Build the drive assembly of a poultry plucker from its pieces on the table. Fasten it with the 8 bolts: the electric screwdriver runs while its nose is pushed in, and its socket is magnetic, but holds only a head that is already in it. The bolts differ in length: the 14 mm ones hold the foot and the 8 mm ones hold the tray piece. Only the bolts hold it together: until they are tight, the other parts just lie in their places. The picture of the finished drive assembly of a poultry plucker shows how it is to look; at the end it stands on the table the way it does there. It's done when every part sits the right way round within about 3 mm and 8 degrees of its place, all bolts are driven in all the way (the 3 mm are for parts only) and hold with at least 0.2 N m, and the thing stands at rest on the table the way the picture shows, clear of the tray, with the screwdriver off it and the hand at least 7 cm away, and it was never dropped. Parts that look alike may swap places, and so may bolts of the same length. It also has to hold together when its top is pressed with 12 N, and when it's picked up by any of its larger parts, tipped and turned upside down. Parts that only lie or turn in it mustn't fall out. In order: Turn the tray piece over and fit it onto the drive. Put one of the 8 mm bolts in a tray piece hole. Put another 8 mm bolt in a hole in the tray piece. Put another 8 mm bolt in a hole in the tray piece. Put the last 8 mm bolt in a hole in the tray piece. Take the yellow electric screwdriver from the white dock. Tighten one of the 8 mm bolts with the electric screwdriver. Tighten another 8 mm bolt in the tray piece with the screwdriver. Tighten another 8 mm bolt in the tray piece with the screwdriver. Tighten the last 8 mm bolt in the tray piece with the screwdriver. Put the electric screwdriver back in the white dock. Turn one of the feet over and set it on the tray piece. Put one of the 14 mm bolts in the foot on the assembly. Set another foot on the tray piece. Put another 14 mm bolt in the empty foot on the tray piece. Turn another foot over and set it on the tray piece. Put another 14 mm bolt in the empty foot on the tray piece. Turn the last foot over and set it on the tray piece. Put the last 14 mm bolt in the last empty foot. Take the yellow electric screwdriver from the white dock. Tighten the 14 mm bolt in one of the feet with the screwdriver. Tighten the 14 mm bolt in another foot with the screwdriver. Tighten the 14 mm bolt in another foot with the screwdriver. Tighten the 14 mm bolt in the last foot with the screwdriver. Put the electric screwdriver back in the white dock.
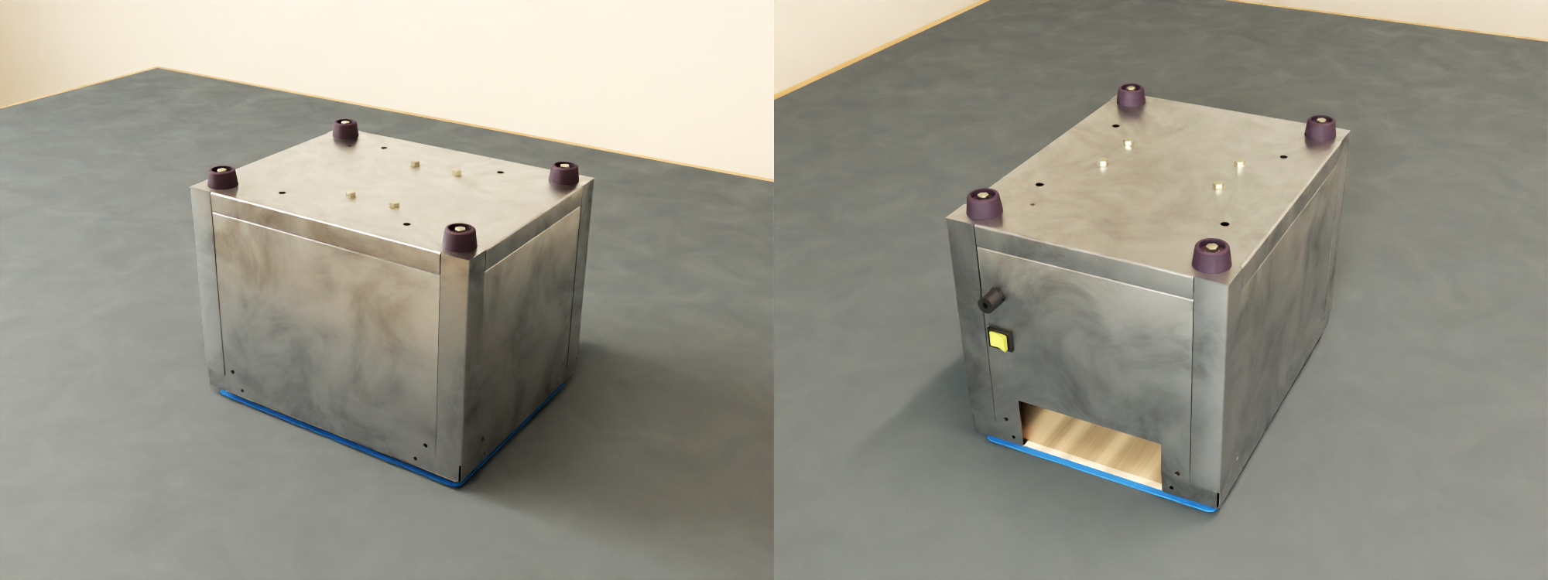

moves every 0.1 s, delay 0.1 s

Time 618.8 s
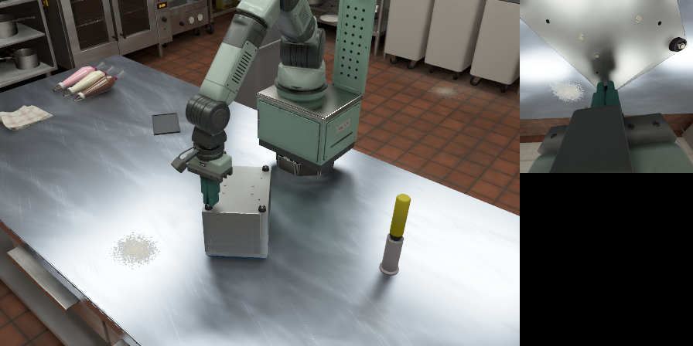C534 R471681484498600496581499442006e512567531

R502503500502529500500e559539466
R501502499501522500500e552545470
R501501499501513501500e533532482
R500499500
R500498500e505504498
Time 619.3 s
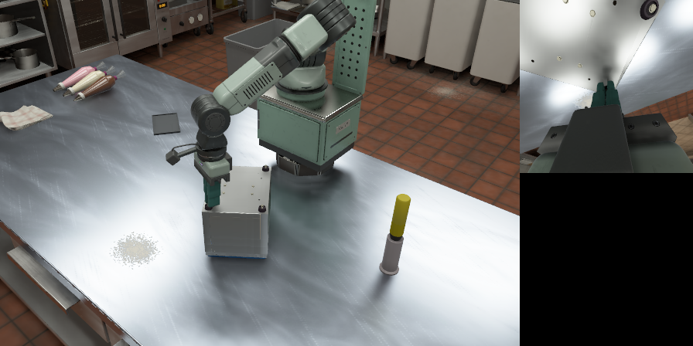C534 R472681483496600498548500412006e538583517

R500497500
R501497500
hold
hold
hold
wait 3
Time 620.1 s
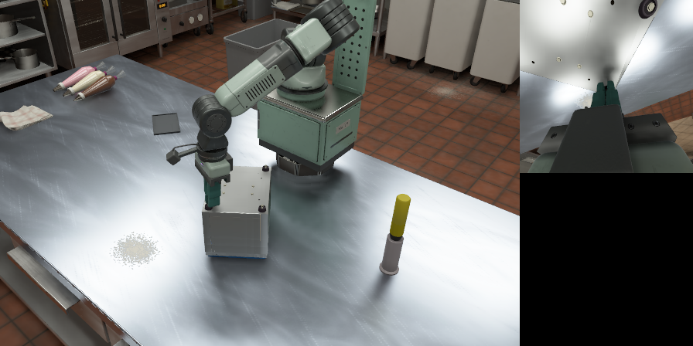C534 R472681483496600498548500412006e539584517

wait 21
R500497500500500499515
R500497500500500499505
hold
hold
R501499500
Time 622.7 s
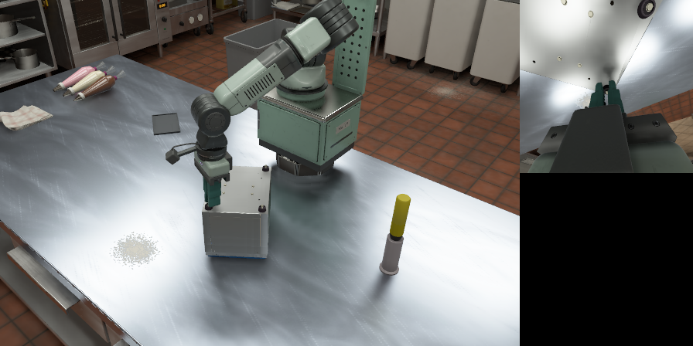C534 R472680483497600498548500412011e538583517

R502494500500499500500
R504486500500498500503
R513482499500491500500
R524482497500481500507e517484511
R533486495500473500500
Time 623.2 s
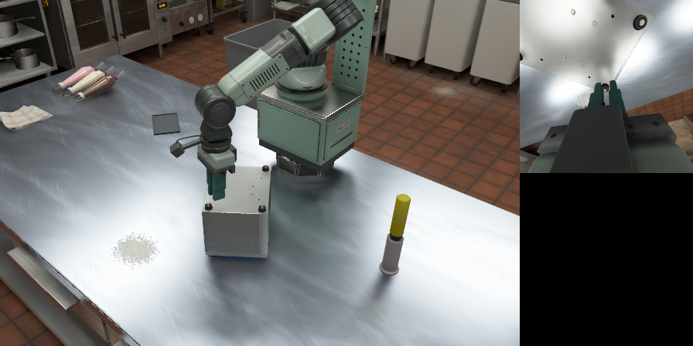C534 R476674483497600498556500417018e540580520

R539491495500468499504
R542493495501466499500
R543493495501466500504
R545493495500466500500
R544493496500466500504
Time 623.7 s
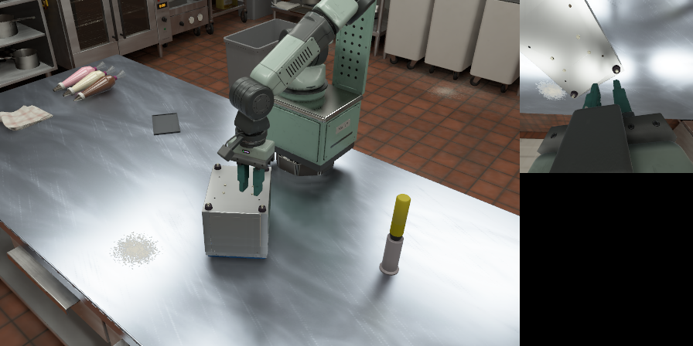C534 R501669480499600497595500470026e552568530

R542494495501466500500
R543494493501466499504
R543494492501466499500
R541493493501466500504e512494511
R541493494500466500500
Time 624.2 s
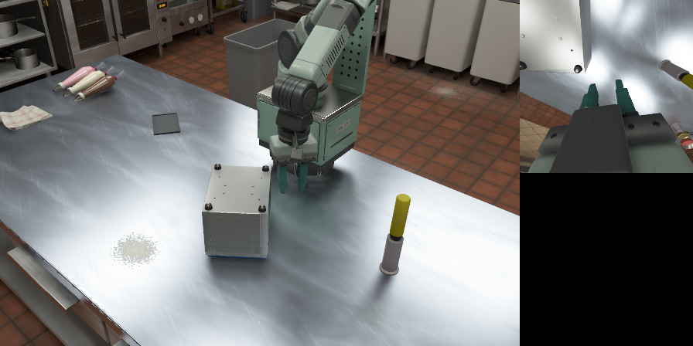C534 R521666477501600498597500526038e557564536

R543493495500466500504
R543494494500466500500
R542495492501466500504
R541496491501466500500
R542495491500466500504
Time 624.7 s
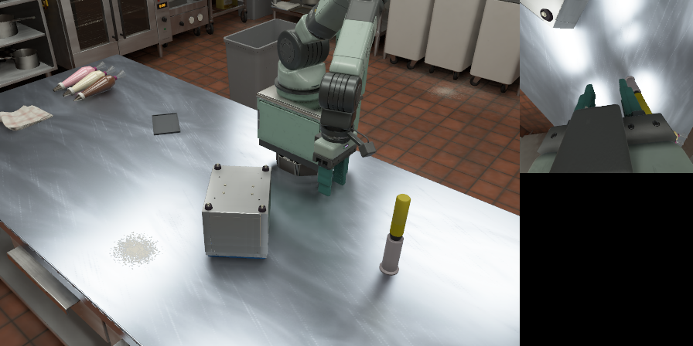C534 R546662473501600500556500583046e563561541

R541494493500467500500
R542492495500466500504
R542492495500466500500
R540493495500467500503e510504502
R539495496500469500500
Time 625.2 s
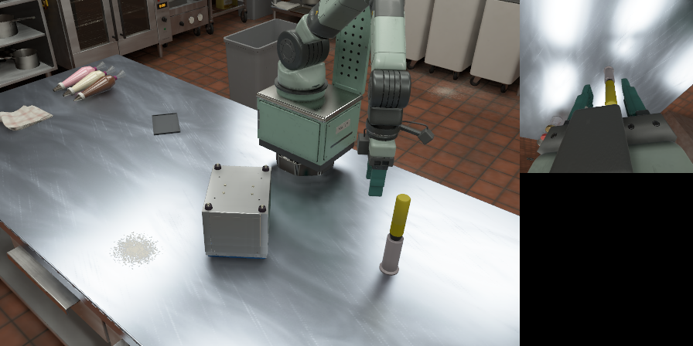C534 R566659471501600500503500600057e566562543

R536496496500473500500
R527499497500480500500
R518502498500487500500
R508503499500493500500
R503501500500498500504
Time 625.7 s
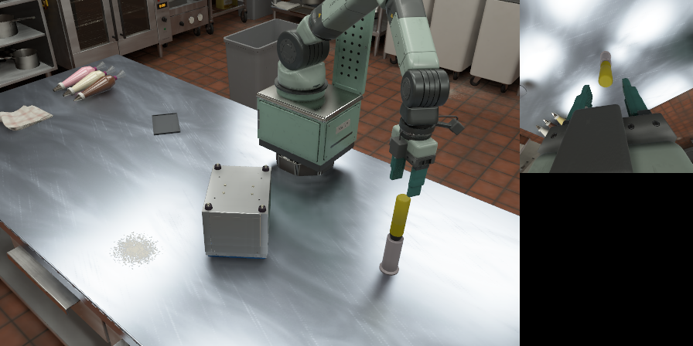C534 R581658469500600500465500594057e570564542

R500500500
hold
R499500500500500500497
R500500500
hold
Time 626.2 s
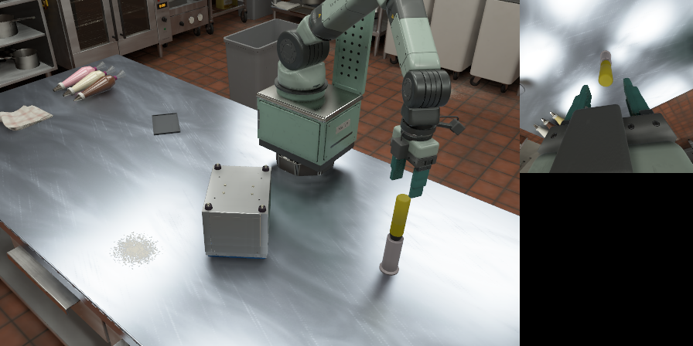C534 R581658469500600500464500593060e570565542

hold
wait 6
R500504499
R501512499
R502521499
R502529499
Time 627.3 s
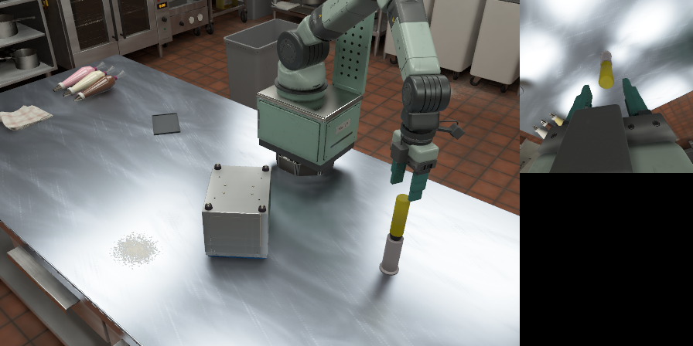C534 R581662469500600500464500593058e570566541

R501534500
R499534500
R498533500
R500530500
R501523500
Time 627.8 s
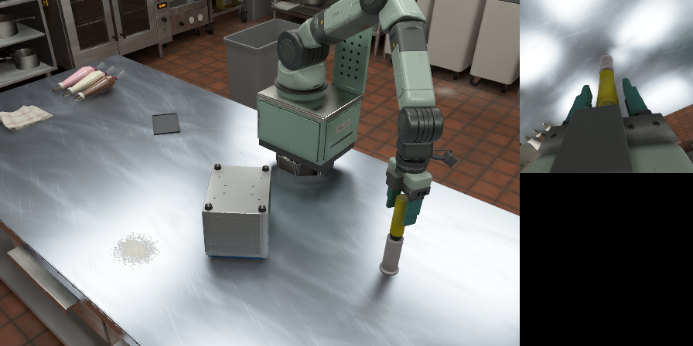C534 R581681469500600500464500593058e573575535

R500515500
R499509500
R500506500
R500504500
R500502501
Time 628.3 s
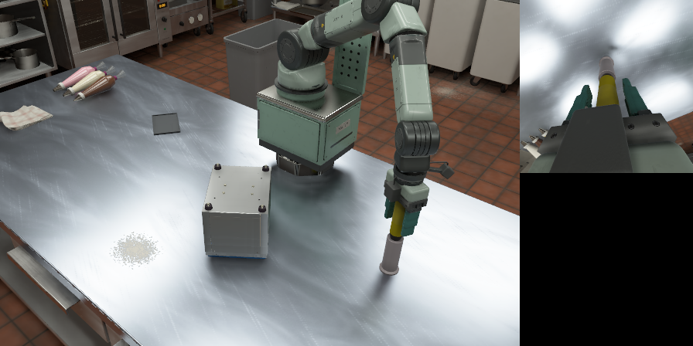C534 R581686469500600500464500593058e574577533

hold
hold
R500500500500500500460
R500500500500500500460
R500500500500500500460
R500500500500500500460
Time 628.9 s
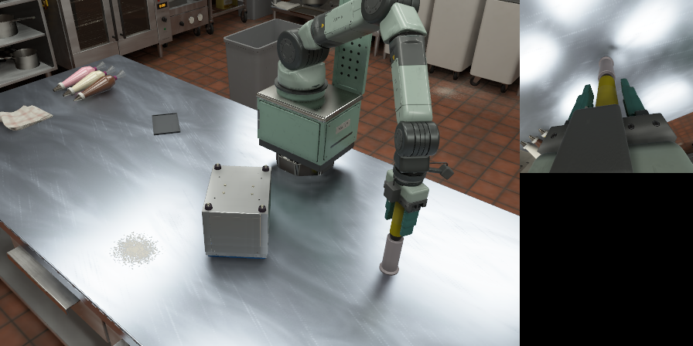C534 R581686469500600500464500593038e574577533

R500500499500500500468
hold
hold
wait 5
R500495500
R500488500
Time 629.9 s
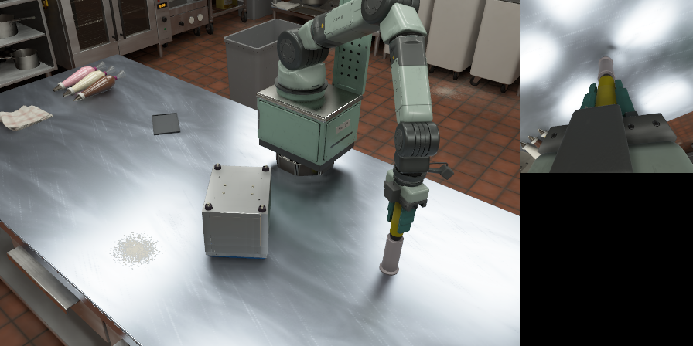C534 R581686469500600501464499593032e574577533

R500479500
R500472499
R500465499
R500457499
R500452500
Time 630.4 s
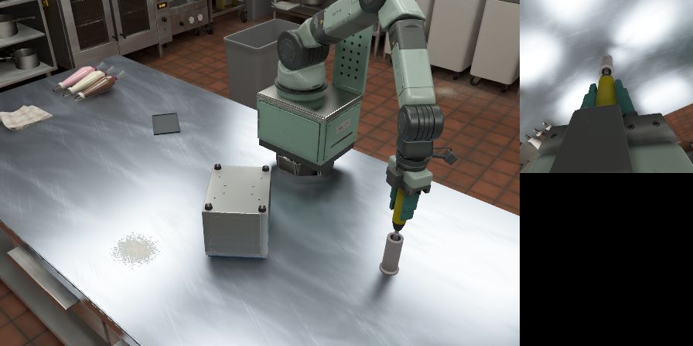C534 R581672469500600500464500593032e571569538

R500447501e495479518
R497447502
R492449502
R485453503
R480459504
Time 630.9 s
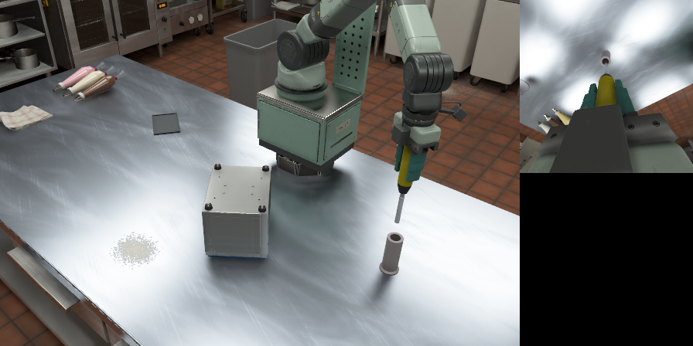C534 R579645470500600500464500593032e566559547

R479469503
R482481502
R488491501500500500500
R495496501
hold
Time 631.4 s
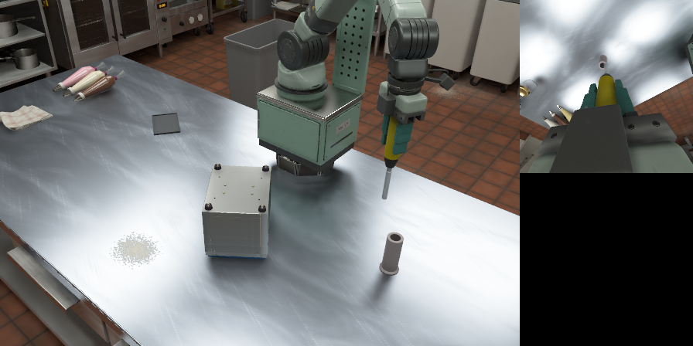C534 R570634471500600500464500593032e561554550

hold
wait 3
R499499499
R491498499500502500500
R481498499500504500500
R469499499500507500500
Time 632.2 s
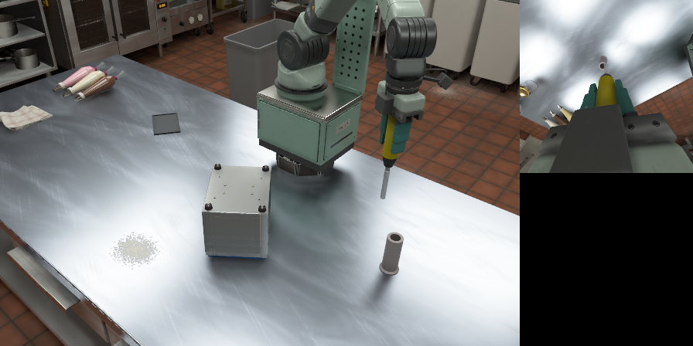C534 R569634471500600500465500594032e561554549

R461501499500509500500
R453502499500511500500
R450501500500511500500
R448502505500511501500
R448502508500512501500e487496501
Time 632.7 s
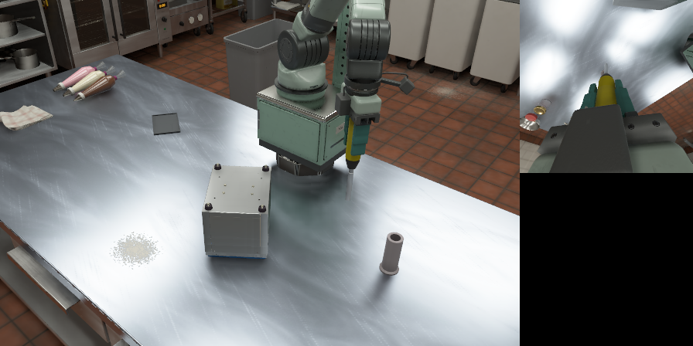C534 R547634470500600500481500598032e553553548

R445503509500512500500
R445505509500512500500
R449507511500512501500
R452509513500512501500
R456509514500511500500
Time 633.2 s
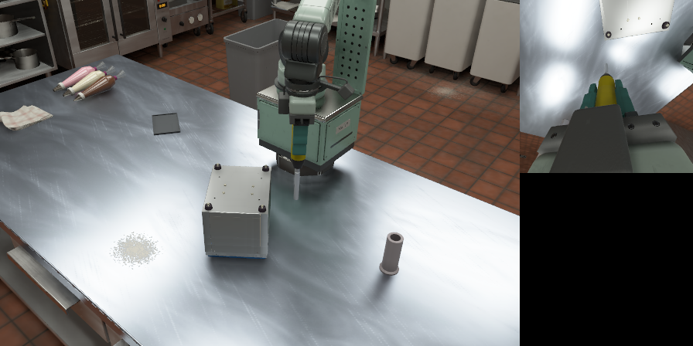C534 R516638475499600500505500600032e543551547

R461509513500509500500
R475512509500506500500
R489514504
R498510501
R499505500
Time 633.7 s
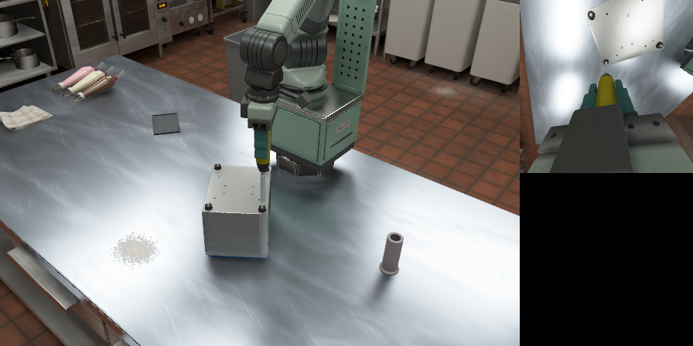C534 R502644480500600500517500599032e539552545

hold
hold
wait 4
R500501500
R500503500
R500505500
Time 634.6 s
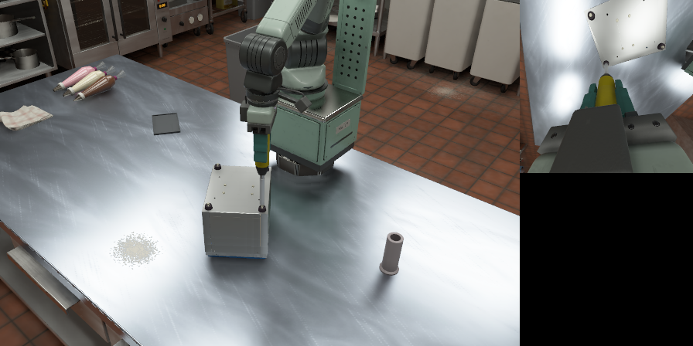C534 R502646480499600500517500599032e539553544

R500505500
R500505500
R500505500
hold
R500504501
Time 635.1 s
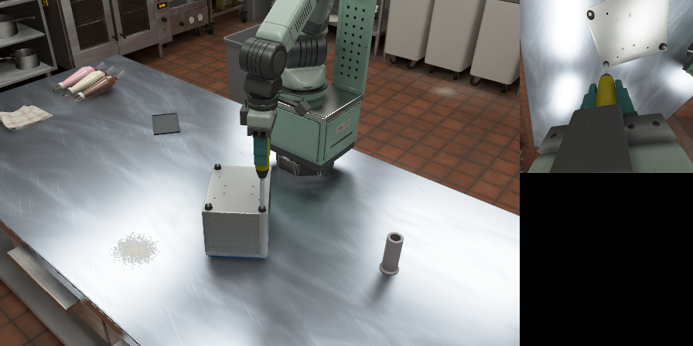C534 R502648480500600500517500599032e539553543

hold
hold
hold
hold
hold
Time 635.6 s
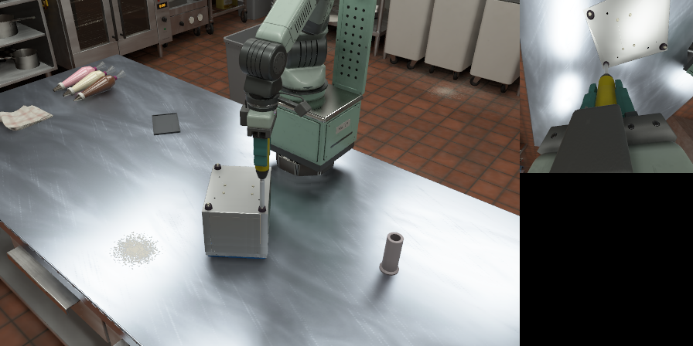C534 R502648480500600500517500599032e539553543

R500503500
hold
R500504500
hold
hold
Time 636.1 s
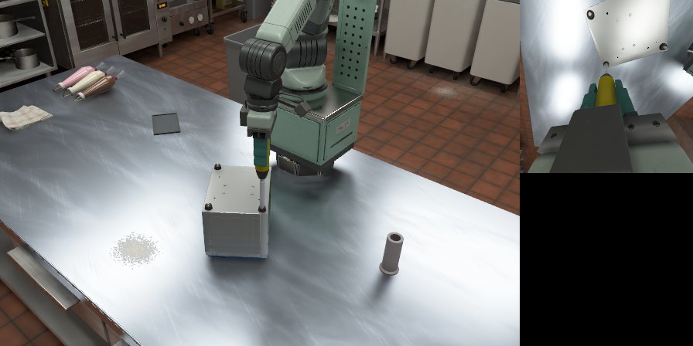C534 R502648480500600500517500599032e539553543

R500504500
hold
hold
R500504501
hold
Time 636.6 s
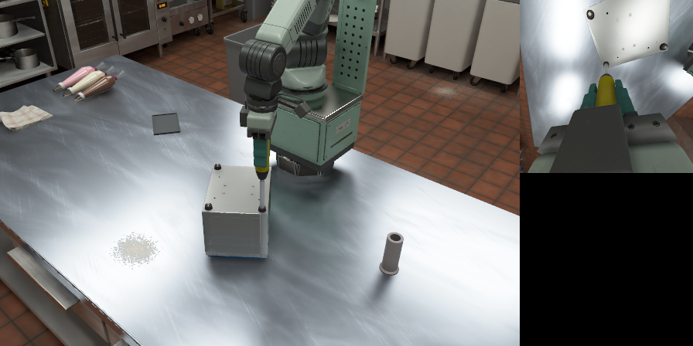C534 R502648480500600500517500599032e539553543

R500504500
hold
hold
R500504501
hold
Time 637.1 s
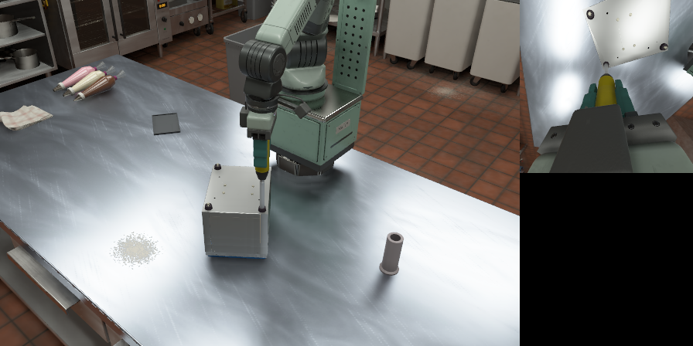C534 R502649480500600500517500599032e539553543

R501504500
R501504500
hold
hold
R500504500
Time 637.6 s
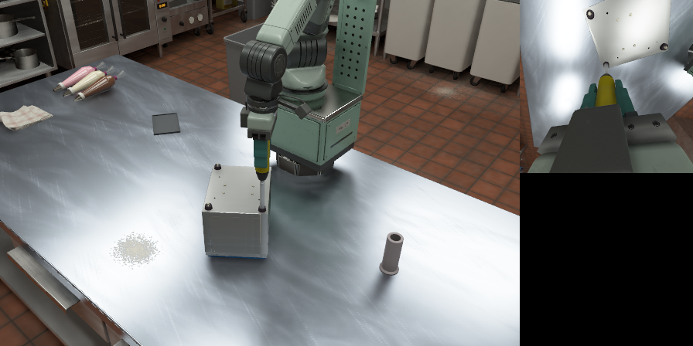C534 R502649480499600500517500599032e539553543

hold
R500504500
hold
R500505501
hold
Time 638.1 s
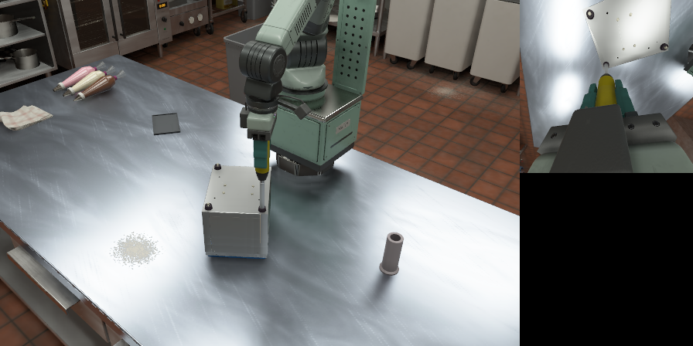C534 R502649480500600500517500599032e539553543

R500504500
hold
hold
hold
hold
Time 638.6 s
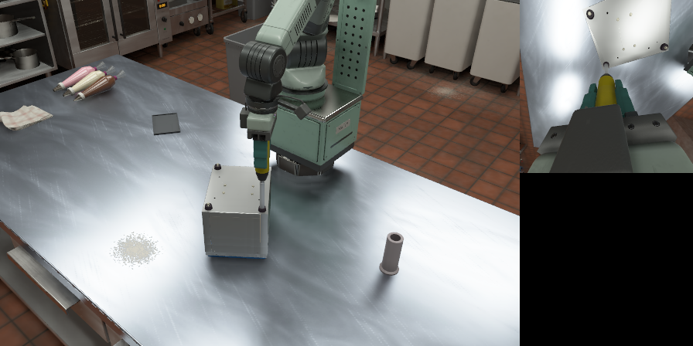C534 R502649480500600500517500599032e539554543

hold
R500505501
hold
hold
R500504500
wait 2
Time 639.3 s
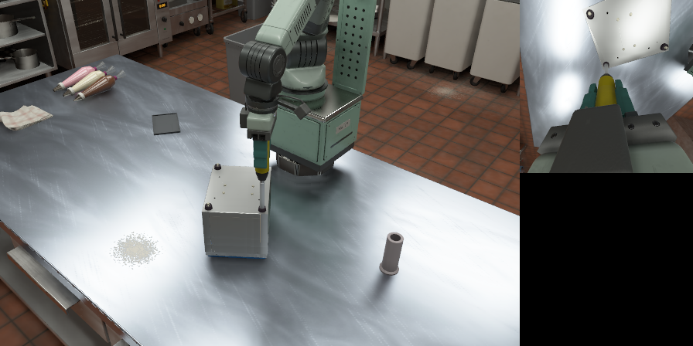C534 R502649480500600500517500599032e539553543

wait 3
R500500500
R500495501
R500490502
R501487506
R502487521
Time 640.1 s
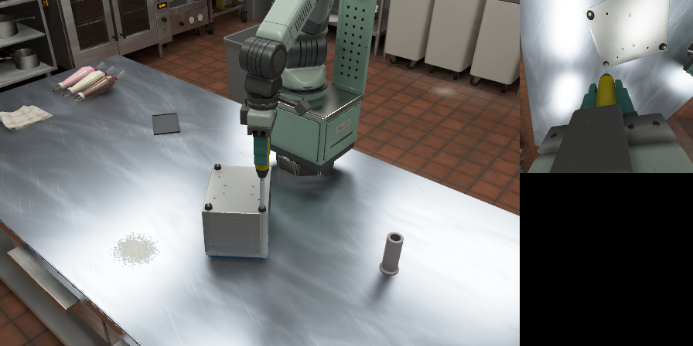C534 R502646480499600500517500599032e539553544

R503491536
R503493547
R504494552
R504494553
R503494549
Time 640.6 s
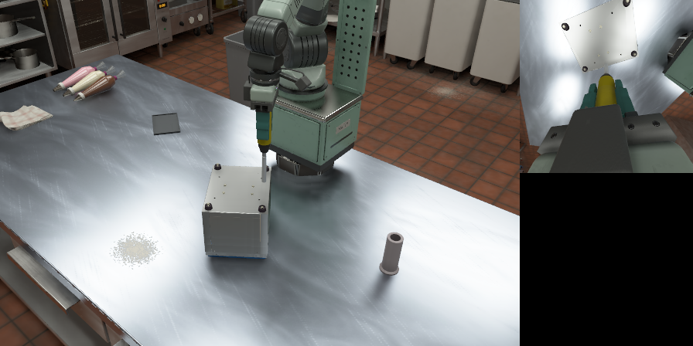C534 R503643502499600499517501599032e538542561

R502495546
R502497543
R503504529
R502511515
R501511504
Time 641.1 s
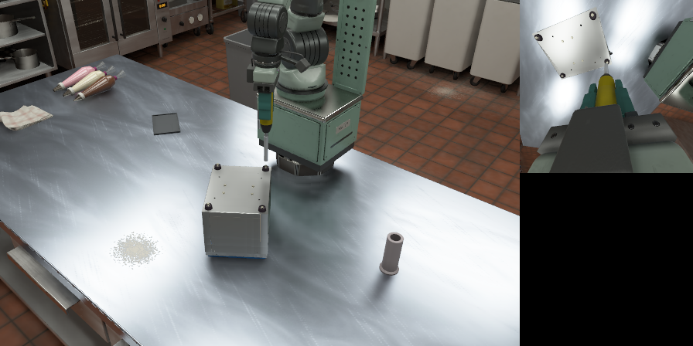C534 R504644523499600500517500599032e531536583

R500507500
hold
hold
R500499500
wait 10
R500499499
hold
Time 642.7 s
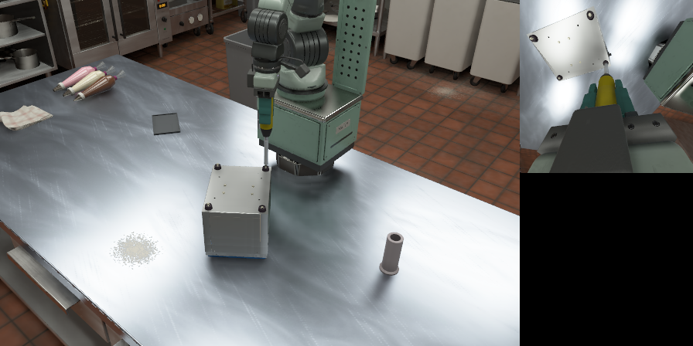C534 R504646523499600500517500599032e532536581

R500499499
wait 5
R500501500
R500503500
R500504500
R500504500
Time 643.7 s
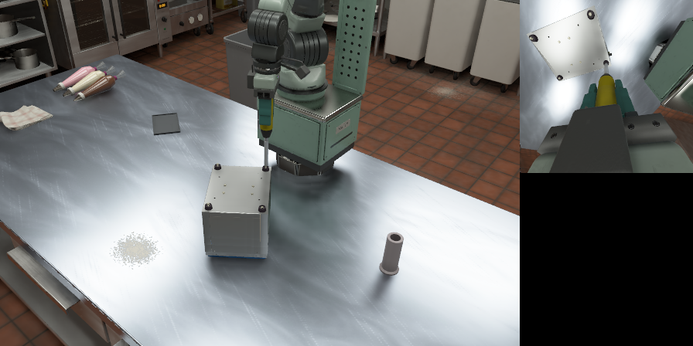C534 R504646523499600500517500599032e532536580

R500504500
hold
hold
R500503500
hold
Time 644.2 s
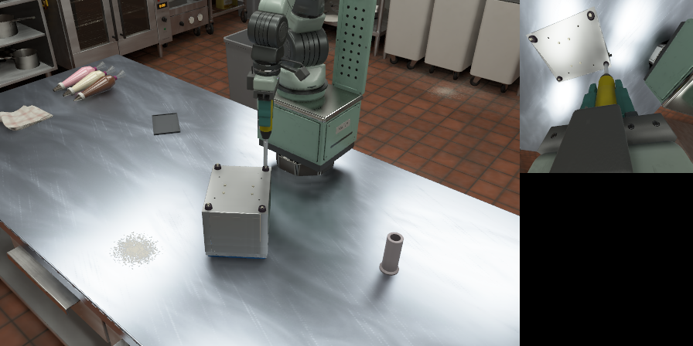C534 R504647523499600501517499599032e532536579

hold
hold
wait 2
R500502500
R500503500
hold
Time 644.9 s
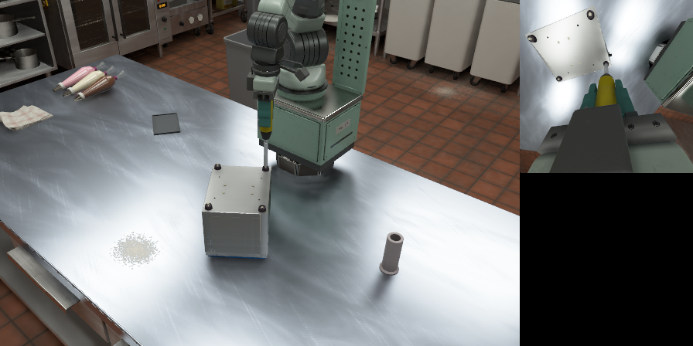C534 R504647523500600500517500599032e532537579

R501503500
hold
R500503500
R500503500
R500503500
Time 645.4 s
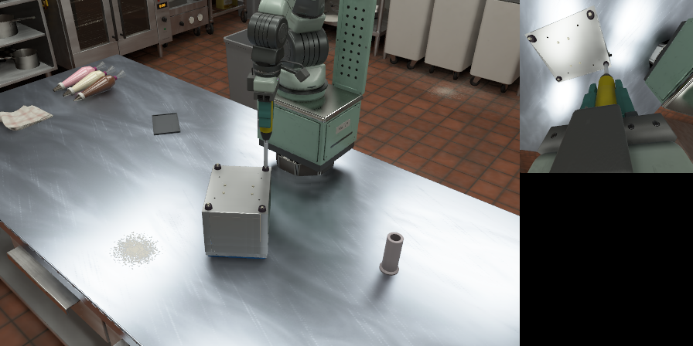C534 R504648523499600500517500599032e533537578

hold
R500504500
hold
hold
hold
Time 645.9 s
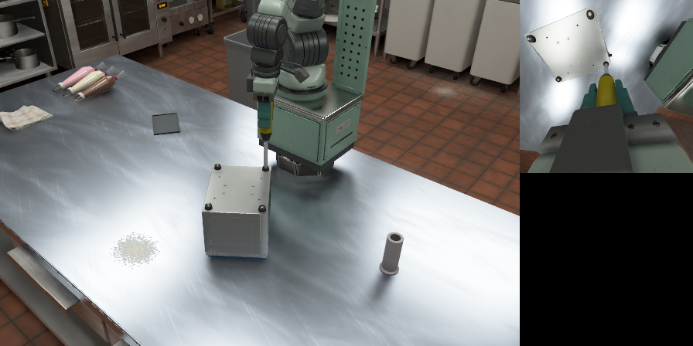C534 R504648523500600500517500599032e533537578

hold
hold
R501503500
R501504500
hold
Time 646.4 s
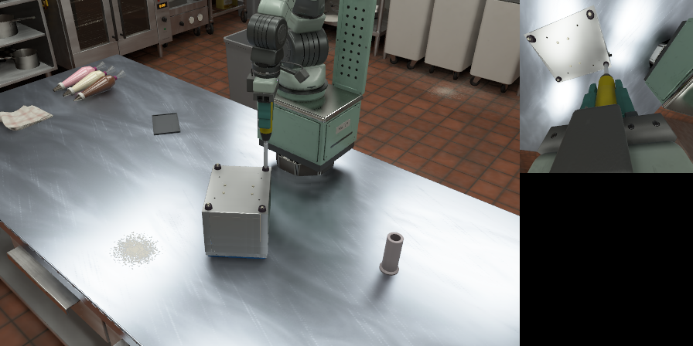C534 R504648523499600500517500599032e533537578

hold
hold
hold
R500503500
hold
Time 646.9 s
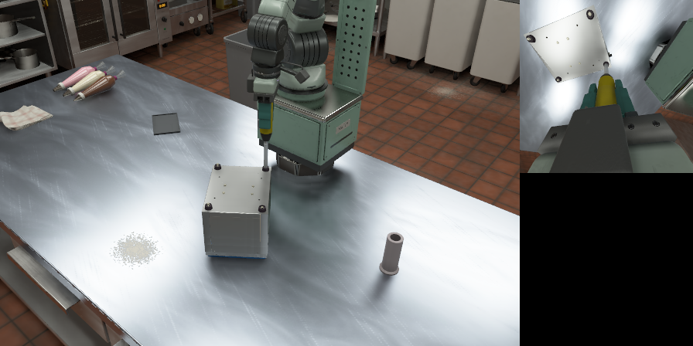C534 R504649523499600501517500599032e533537577

R500504500
hold
hold
hold
hold
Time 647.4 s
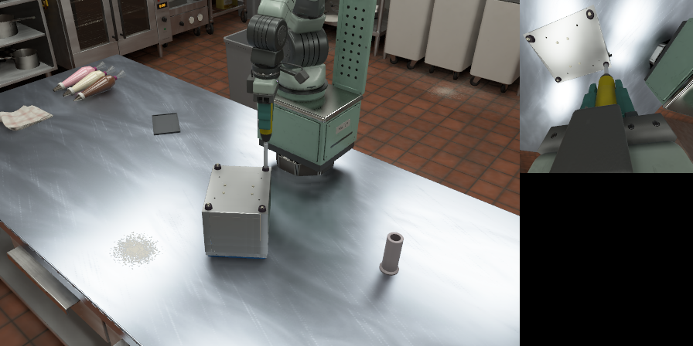C534 R504649523500600501517500599032e533537577

hold
hold
hold
R501504500
hold
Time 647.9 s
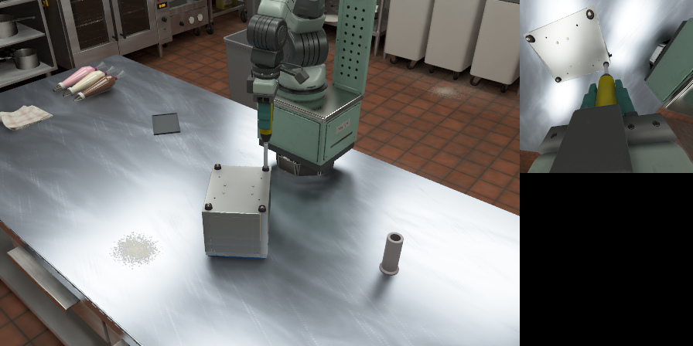C534 R504649523500600501517500599032e533537577

R500503500
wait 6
R501504500
hold
hold
R500503500
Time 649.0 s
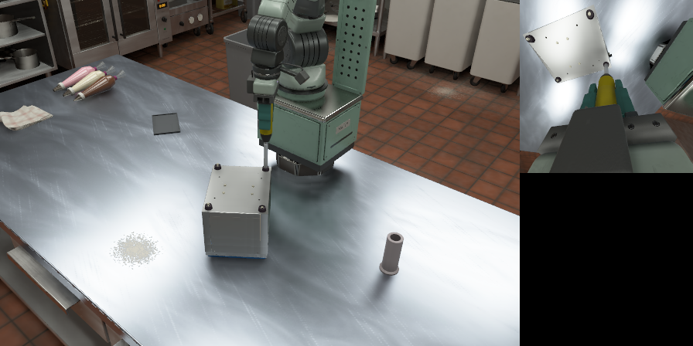C534 R504649523499600501517500599032e533537577

hold
hold
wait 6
Re476499507
R501502501
R500497502
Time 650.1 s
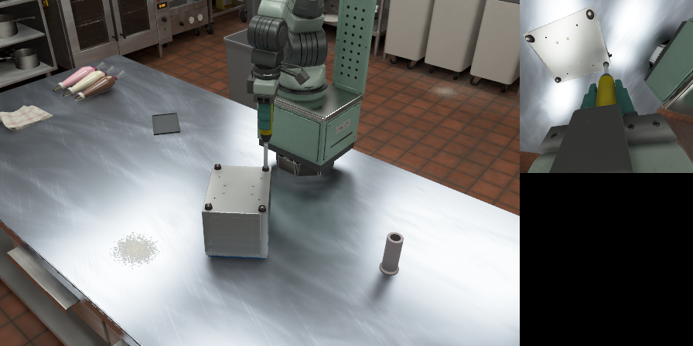C534 R504649523499600501517499599032e531537577

R500492502
R498488501
R490486501
R474487502
R460489503
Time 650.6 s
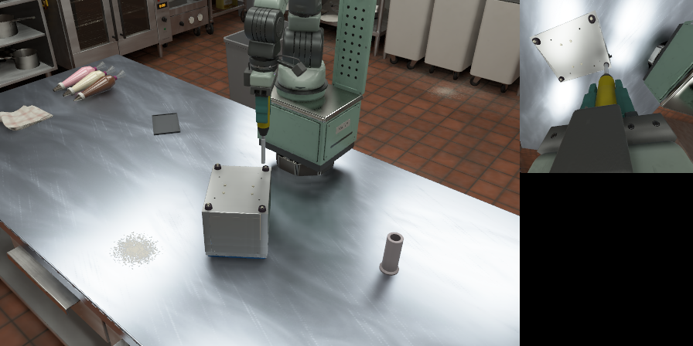C534 R499644523500600500517500599032e527536583

R453491504
R450493504
R450494502
R459498501
R476507501
